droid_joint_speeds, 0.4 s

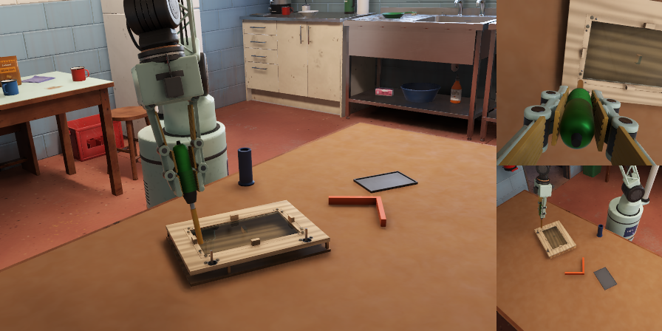R joints 104 24 116 14 28 -30, -105 -699 188, 6 -23 -97, 100 7 5, 31. Torso joints 5. Base. Camera -252 -1659 574, 26 90 -35, 95 -29 -5

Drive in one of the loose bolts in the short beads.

[0.00, 0.00, 0.03, 0.02, -0.03, -0.02, 0.89, 0.000, 0.000, 0.000, 0.000]
